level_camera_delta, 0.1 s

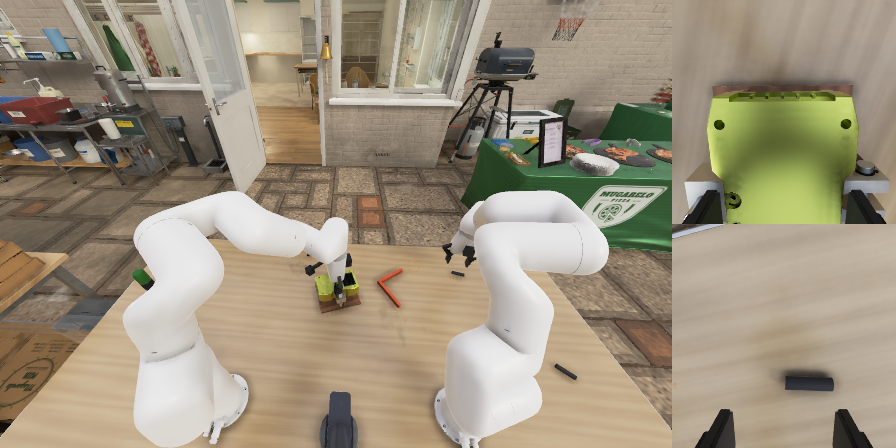R 509 729 602, 0 100 0, 96 0 -28, 66. L -2 720 501, -1 100 -1, -23 1 97, 80. Camera 816, 0 66 75, 100 0 0

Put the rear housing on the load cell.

R500500500 L500486500500500500501
